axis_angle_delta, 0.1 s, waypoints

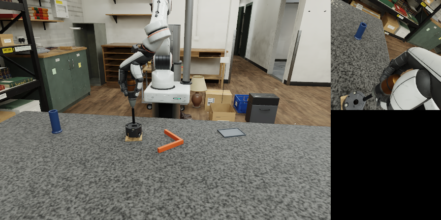R 570 -72 212, 0 1 -100, -50 -87 -1, 28, tips 24 44 175, 33 94 178, 8 93 177, -14 61 79, -31 59 72. Base. Camera 1462 178 487, -93 -10 -36, -11 99 1

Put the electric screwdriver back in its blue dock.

position: -0.1 0.0 -0.3; rotation: -0.25 0.97 -0.04 0.7; gripper: 1.2; thumb: 0.1 2.2 -0.7; index: -0.1 -1.1 -0.3; middle: 0.0 -1.3 -0.5; ring: -0.1 0.0 0.1; little: 0.1 -0.1 0.1
base: 0.1 0.0 0.0
